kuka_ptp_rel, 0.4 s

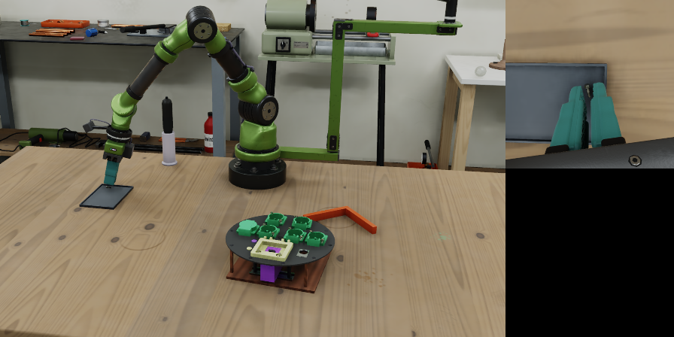R joints 38 33 -36 117 -135 -31 -10, 143 -397 791, 4 -24 -97, -99 -15 0, 10. Camera 1726 242 1466, -92 -14 -36, -15 99 1

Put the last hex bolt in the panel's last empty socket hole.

PTP_REL {A1 1.71, A2 2.42, A3 0.86, A4 -3.60, A5 0.97, A6 -1.62, A7 -0.22}
